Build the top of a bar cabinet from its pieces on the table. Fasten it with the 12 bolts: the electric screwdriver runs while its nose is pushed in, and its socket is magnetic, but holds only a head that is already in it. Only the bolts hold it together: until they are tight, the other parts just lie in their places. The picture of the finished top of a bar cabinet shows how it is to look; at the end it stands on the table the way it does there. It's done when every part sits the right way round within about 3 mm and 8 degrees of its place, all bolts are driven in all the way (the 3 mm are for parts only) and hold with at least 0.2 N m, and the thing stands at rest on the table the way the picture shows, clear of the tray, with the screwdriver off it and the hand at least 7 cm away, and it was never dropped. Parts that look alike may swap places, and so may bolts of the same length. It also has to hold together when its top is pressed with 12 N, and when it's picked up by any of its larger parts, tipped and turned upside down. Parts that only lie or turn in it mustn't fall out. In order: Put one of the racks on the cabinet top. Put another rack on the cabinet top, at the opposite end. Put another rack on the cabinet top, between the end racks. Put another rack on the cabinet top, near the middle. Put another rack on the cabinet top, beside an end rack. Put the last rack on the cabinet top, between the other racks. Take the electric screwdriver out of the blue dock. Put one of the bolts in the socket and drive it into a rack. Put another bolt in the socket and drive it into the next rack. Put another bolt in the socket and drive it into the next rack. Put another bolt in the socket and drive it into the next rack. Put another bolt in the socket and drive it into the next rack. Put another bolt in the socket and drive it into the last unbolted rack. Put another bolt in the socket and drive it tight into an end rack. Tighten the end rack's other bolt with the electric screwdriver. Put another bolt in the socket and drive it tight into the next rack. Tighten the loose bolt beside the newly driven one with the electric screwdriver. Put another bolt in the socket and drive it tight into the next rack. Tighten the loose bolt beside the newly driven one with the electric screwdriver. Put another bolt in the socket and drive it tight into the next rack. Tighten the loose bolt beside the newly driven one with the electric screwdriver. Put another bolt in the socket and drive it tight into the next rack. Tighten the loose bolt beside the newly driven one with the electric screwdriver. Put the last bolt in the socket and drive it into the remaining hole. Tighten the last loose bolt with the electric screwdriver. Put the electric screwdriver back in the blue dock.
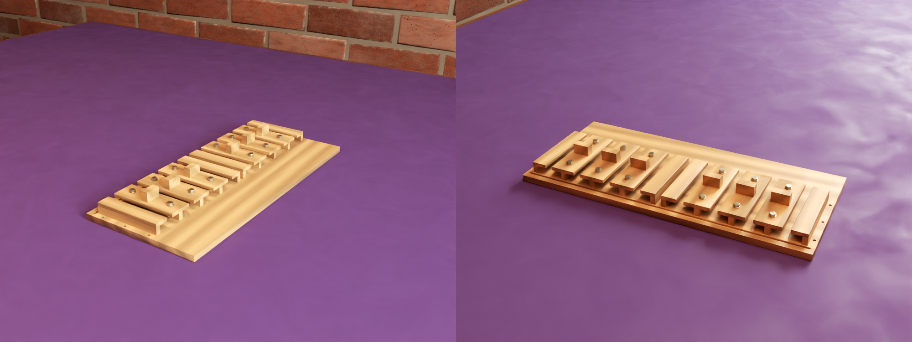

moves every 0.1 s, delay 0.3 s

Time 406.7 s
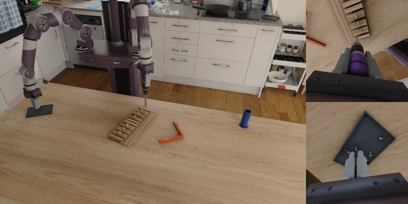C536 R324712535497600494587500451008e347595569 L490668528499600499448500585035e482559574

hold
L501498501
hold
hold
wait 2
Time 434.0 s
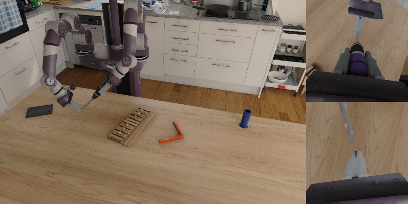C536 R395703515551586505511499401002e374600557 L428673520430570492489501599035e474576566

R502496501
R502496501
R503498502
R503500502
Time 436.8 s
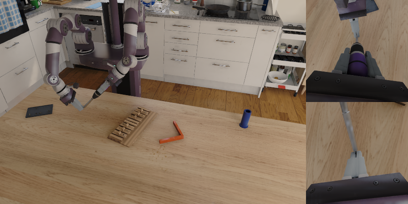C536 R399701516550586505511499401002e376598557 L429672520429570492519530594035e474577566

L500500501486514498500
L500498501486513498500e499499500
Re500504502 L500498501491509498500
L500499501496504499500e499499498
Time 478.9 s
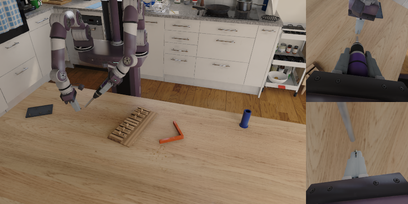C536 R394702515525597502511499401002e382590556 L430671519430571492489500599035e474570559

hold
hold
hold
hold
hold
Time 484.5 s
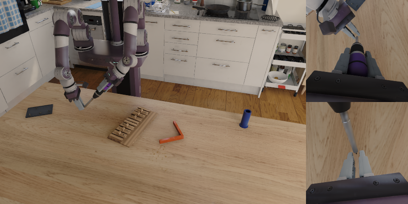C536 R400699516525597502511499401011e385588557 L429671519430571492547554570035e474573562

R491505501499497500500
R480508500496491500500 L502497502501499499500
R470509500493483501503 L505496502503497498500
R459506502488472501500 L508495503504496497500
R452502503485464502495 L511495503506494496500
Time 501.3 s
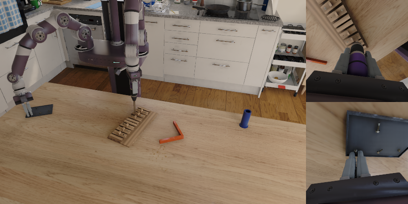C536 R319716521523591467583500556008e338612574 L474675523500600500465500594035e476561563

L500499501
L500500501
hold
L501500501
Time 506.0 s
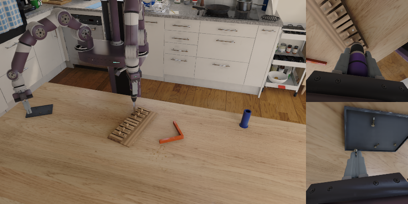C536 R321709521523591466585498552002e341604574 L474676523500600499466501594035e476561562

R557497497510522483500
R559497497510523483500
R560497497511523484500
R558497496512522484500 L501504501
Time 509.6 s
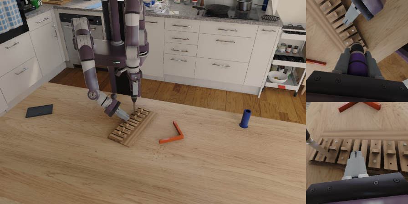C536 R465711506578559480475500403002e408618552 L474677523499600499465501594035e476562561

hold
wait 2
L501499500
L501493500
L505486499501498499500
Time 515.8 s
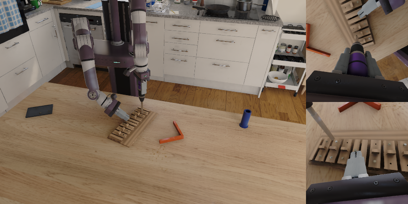C536 R465711506578559480476500403002e408618552 L485674516500600500453500588035e481562560

L499500501
L499500501
hold
L500499499
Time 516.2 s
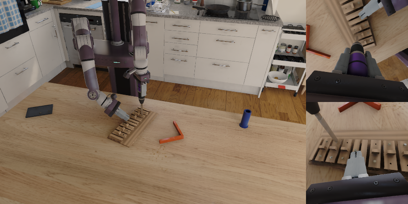C536 R465711506578559480476500403002e408618552 L485675516500600500453500588035e481563559

L500499500
L499499501
L498499502
L498499501
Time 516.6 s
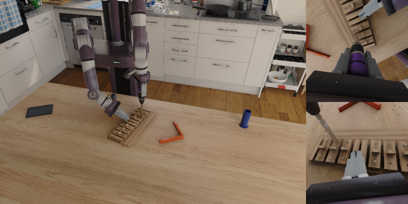C536 R465711506578559480476500403002e408618552 L485675516500600500453500588035e481563558

L498499499
hold
L499498499
L500499499
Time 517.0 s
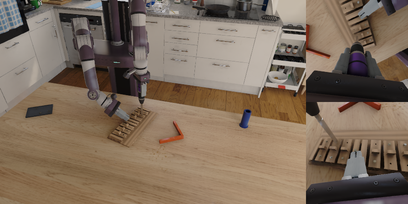C536 R465711506578559480476500403002e408618552 L485675516500600500453500588035e481563559

L500499500
hold
hold
L499501500
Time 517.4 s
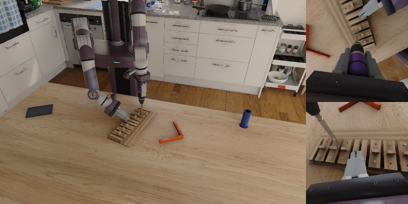C536 R465711506578559480476500403002e408618552 L485675516500600500453499588035e481563558

L498503500
L498506501
L499507500
L500506500
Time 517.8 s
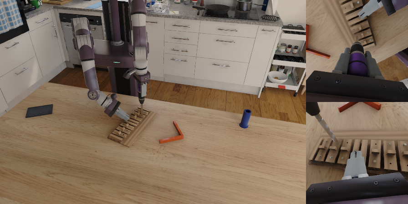C536 R465711506578559480475500403002e408618552 L485676516500600500453500588035e481563558

hold
L499503500
hold
hold
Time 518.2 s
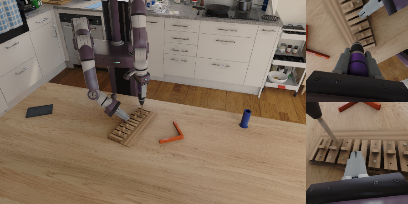C536 R465711506578559480475499403002e408618552 L485677516500600500453500588035e481564557

L499503500
L499504500
hold
L499504500
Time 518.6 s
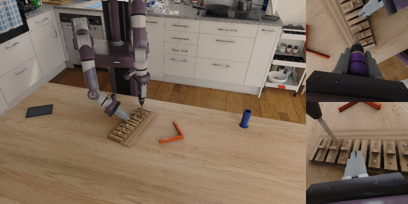C536 R465711506578559480475499403002e408618552 L485677516500600500453500588035e481564557

hold
hold
hold
hold
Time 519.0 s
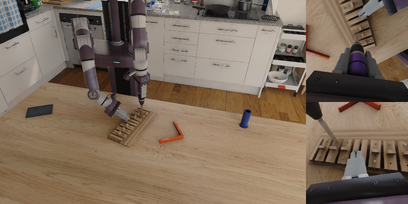C536 R465711506578559480475499403002e408618552 L485677516500600500453500588035e481564557

hold
hold
hold
hold
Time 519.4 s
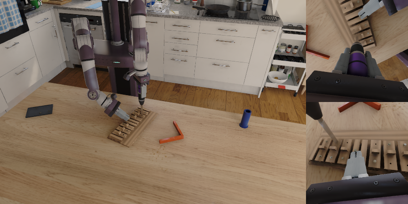C536 R465711506578559480475499403002e408618552 L485677516500600500452500588035e481564557

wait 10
L499503500
L499499500
L498493500
L495487500499501502500
L491481500499502504500
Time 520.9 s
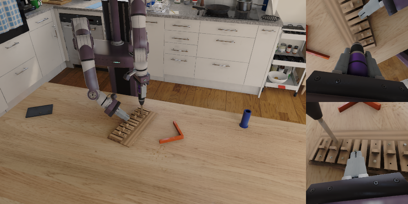C536 R465711506578559480475499403002e408618552 L485677516500600500453500588035e481564557

L487479501499503507500
L484483502500503507500
R498505502 L487488501499503506500
R498501502 L490494500499502505500
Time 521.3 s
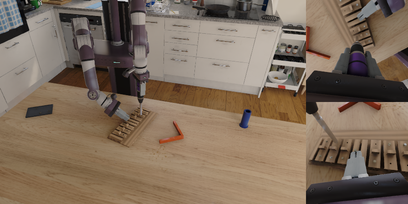C536 R465711506578559480476500403002e408618552 L482672516496600499455499589035e480561562

R493493503 L491496501500502505500
R486484504500499503500 L489495502499502505500
R478480505500498505500 L488494503498503505500
R472483507500497507500 L486494504498503506500
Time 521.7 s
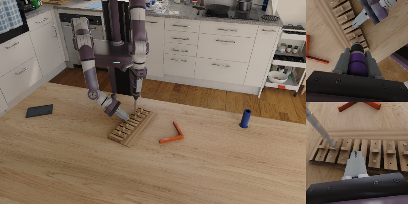C536 R465711506577560480475500403002e408616552 L477668516488599498458496591035e480560564

R464488507500496510500 L485495504499503507500
R458492506500495513500 L483497503499503508500
R452495506500494516500 L482497502498504508500
R448498507500493518500 L481497502497504509500
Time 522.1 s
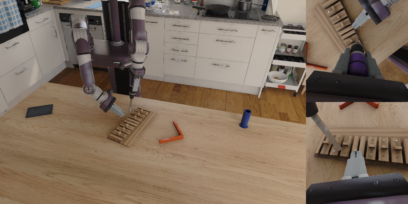C536 R455704508573566482478498403002e402605553 L472667517480598497462495593035e480559565

R445499508501493518500 L480496503497504509500
R445499508502493518500 L479496504498505510500
R445499507502492519500 L478497503497505510500
R447500507502491519500 L477498501496504510500
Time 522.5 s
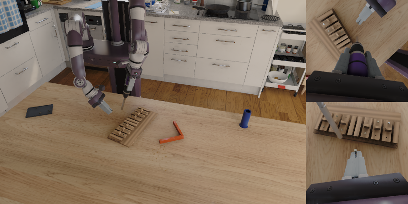C536 R435702510558581487487493401002e395596554 L465666517468595496468494595035e480559566

R449500507503492517500 L476498502496505511500
R452500507503493516500 L475497503496505511500
R459500506502494514500 L474498503496505511500
R466500505502495511500 L474499503496504512500
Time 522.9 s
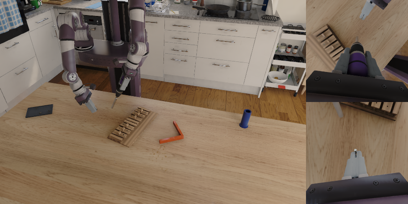C536 R413702513537593494500494400002e388590555 L455666518455589494476494597035e479561565

R476500504502496508500 L474501503496504511500
R484499502501497506500 L474502503496504510500
R492499501 L474504503496504509500
R497499501 L476506503497503508500
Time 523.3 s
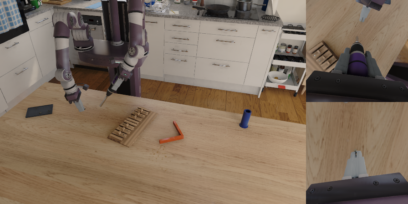C536 R397702515521598500509498400002e385589555 L444666519441580493483496598035e478564563

L481507502498502506500
L486507501498501504500
L490506501
L493504501
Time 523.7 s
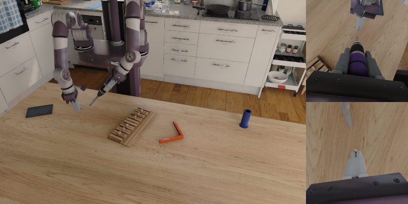C536 R394702515517598501511499401002e385588555 L434669519432573493489499599035e475569560

hold
hold
hold
hold
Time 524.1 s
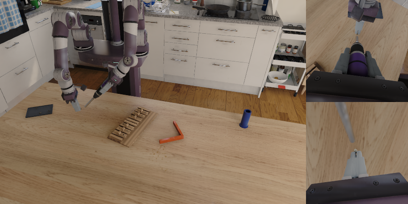C536 R394702515517598501511499401002e385588555 L430671519430571492489500599035e474571558

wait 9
R501499501
R507498503
R514496504
R513495503
R508495502
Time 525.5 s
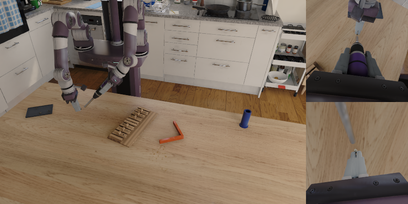C536 R395702515517598501511499401002e385588555 L430671519430571492489500599035e474571558

R503495502
R502496502
R502498502
R503499502
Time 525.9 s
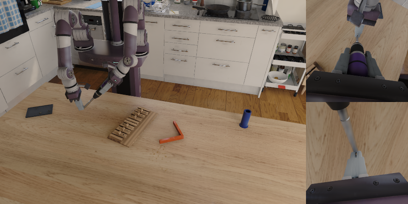C536 R399700516517598501511499401002e388587556 L430671519430571492489500599035e474571558

R501498503
R499497504
R498496502
R499497499 L499500501
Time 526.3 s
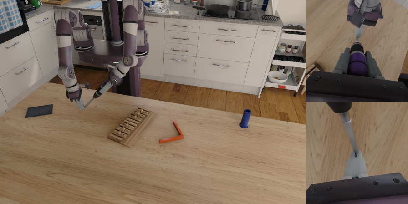C536 R400700516517599501511499401002e388586556 L430671519430571492489500599035e474570559

R500498498
R501498497
R502499498
R502499500
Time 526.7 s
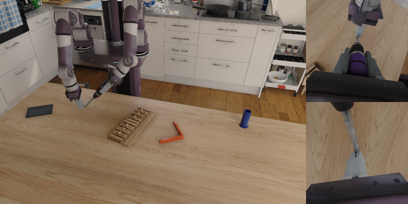C536 R399700516517599501511499401002e388586556 L430671519430571492489501599035e474571558

R502499502
R501498504
R500498504
R499497503
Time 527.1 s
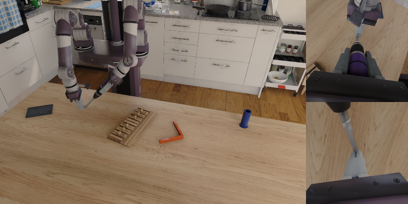C536 R400700516517599501511499401002e388586556 L430671519430571492489500599035e474570559

R499496501
R499496499 L499499501499500500500
R501498499 L499499501495505500500
L499500501490511499500
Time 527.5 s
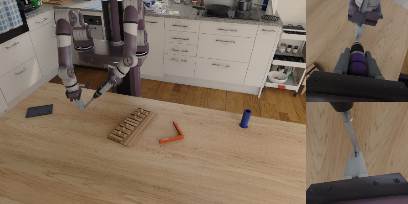C536 R399700517517599501511499401002e388586556 L430671519430571492489500599035e474571558

R502498501 L499499501487514499500
R501497501 L499499502486514499500
L499499502485514499500
L499500502485514499500
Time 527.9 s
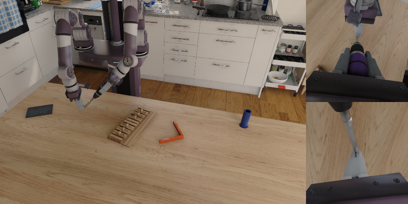C536 R399700516517599501511499401002e388586556 L430671519430571493502512599035e474571559

L499500501486514498500
L499500501486514498500
L499500501486514498500
L499500501486514499500
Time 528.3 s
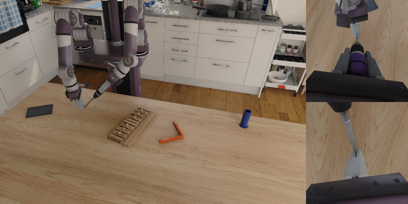C536 R399699516517599501511499401002e388586556 L430671519430571492522532592035e474572560

L499499501486514499500
L499499500486513498500
L499499501491509499500
L499499502496504500500
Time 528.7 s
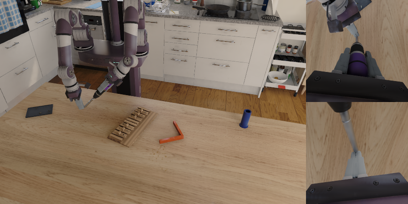C536 R399699516517599501511499401000e388586556 L430671519429570492540549578035e474573561

hold
hold
L499499501
hold
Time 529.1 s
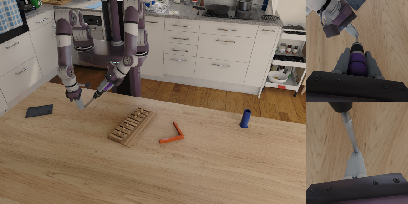C536 R399699516517599501511499401001e388586556 L430671519430571492546555570035e474573562

hold
L499499501496504500500
L499499502491509499500
L499499502488512499500
L499499501488512499500
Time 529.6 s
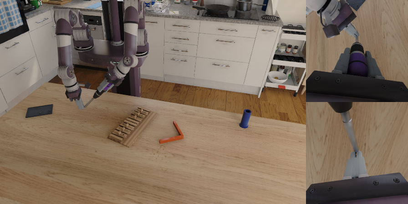C536 R399699516517599501511499401002e388586556 L430671519430571492547555569035e474573562

L499499501488512499500
L499499501487513498500
L499499501487513498500
L499499502487512499500
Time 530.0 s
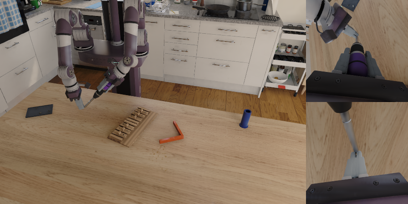C536 R399699516517599501511499401002e388586556 L430671519430570492558564551035e474574563

L499499502488512499500
L499499501488512499500
L499499501492509499500e499499496
hold
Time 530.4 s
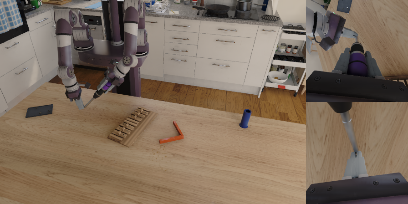C536 R399699516517599501511499401002e388586556 L430671519430571491567570526035e474574564

hold
hold
hold
hold
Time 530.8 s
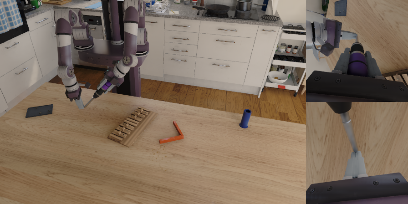C536 R399699516517599501511499401000e388586555 L430671519430571492570571513035e474574563

hold
L501499501504496500500
L501499501509490501500
L500498501513486501500
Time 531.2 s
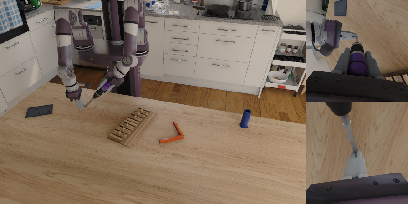C536 R400699516517598501511499401002e388585556 L430671519430571492570571513035e474574564

L500498501514486501500
L500498501513486501500
L501499501513486502500
L501499501514485501500
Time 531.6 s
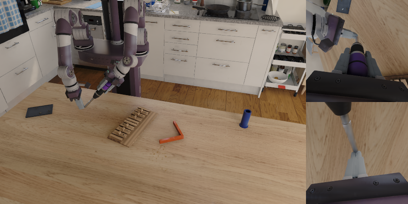C536 R400699516517598501511499401000e388585556 L430671519430571492564568536035e474573562

L501499501514485501500
L500498501513486501500
L500498501513486501500
L500498501509489501500
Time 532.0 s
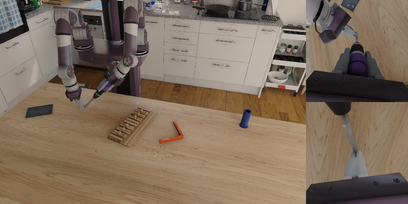C536 R400699516517598501511499401000e388585556 L430672519430571492553559562035e474573561

hold
hold
hold
hold
